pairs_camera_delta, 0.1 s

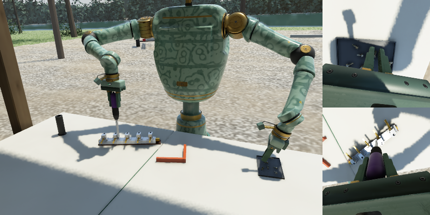R -224 -15 1193, 3 94 34, -90 -12 42, 32. L 442 213 1048, -27 84 47, 42 -34 84, 11. Base. Camera 618, -4 -93 -35

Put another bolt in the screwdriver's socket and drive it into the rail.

R: position x=-2 y=+2 z=+1 grip=-32 | L: position x=+0 y=+5 z=+2 rotation rx=+0.0 ry=+0.4 rz=+0.1
